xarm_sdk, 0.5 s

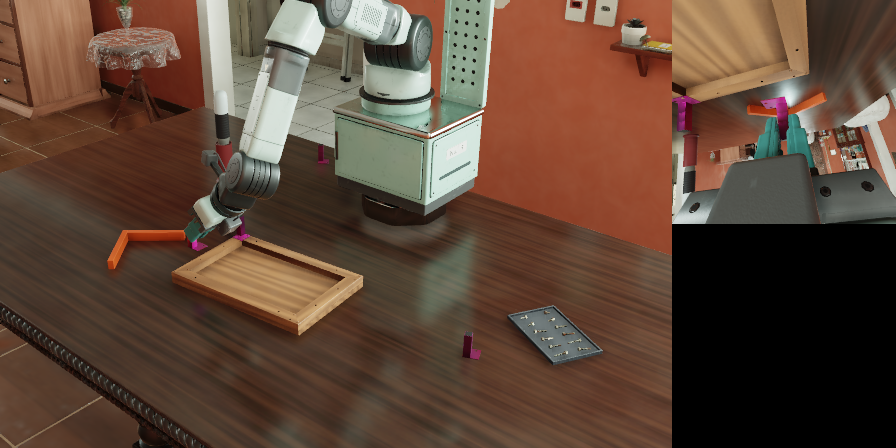R 510 -113 103, 3 -71 -71, 100 2 3, 12. Camera 1365 983 815, -67 -58 -46, -65 76 0
arm.set_servo_cartesian([509.8, -113.1, 102.8, 177.5, 45.0, 89.2])
arm.set_gripper_position(108)

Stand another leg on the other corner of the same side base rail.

arm.set_servo_cartesian([516.7, -105.7, 90.2, 179.8, 45.0, 94.8])
arm.set_gripper_position(0)
